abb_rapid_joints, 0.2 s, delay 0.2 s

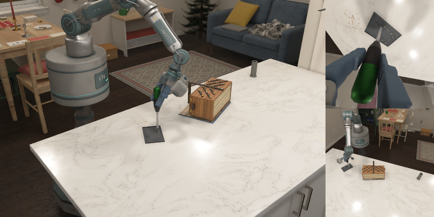R joints 10 60 79 -30 62 140, 588 -210 932, -34 -39 -86, 76 -65 0, 36. Torso joints 305. Base. Camera 1124 -1556 1674, -31 83 -47, 94 35 -1
MoveAbsJ [10.0,59.5,79.2,-30.0,61.8,140.3], vmax, fine, tool0;
g_MoveTo 35.7;
Set_torso [304.6];
Set_base [0.0,0.0,0.0];

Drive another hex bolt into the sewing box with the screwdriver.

MoveAbsJ [10.5,61.9,76.0,-30.0,62.3,139.4], vmax, fine, tool0;
g_MoveTo 0.0;
Set_base [0.1,0.0,0.0];
